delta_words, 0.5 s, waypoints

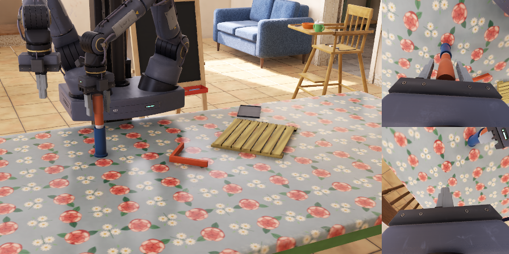R -428 425 1366, 0 100 1, 100 0 8, 0. L -296 522 1510, 1 100 0, 75 -1 66, 56. Base. Camera 1446, 1 36 93, 100 -2 0

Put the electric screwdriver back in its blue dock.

R right 0 L left 2 up 76 away 1 B500500500
